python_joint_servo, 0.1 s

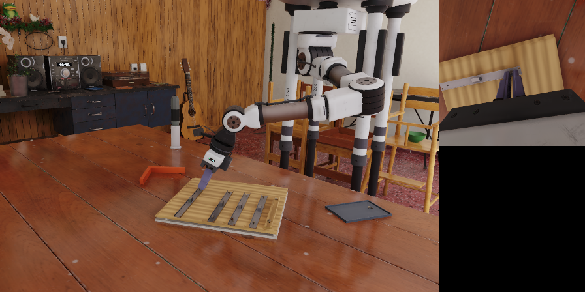R joints -53 79 104 108 -80 -57 12, 735 -101 41, 16 -37 -92, -92 -39 0, 6. Torso joints 671. Base. Camera 1497 557 439, -76 -60 -27, -62 78 2
arm.servo_j([-0.925, 1.374, 1.811, 1.876, -1.392, -0.999, 0.206])
arm.gripper.move(0.006)
torso.move(0.671)
base.move(0.000, 0.000, 0.000)

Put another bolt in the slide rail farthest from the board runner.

arm.servo_j([-0.925, 1.373, 1.812, 1.879, -1.388, -0.998, 0.203])
arm.gripper.move(0.004)
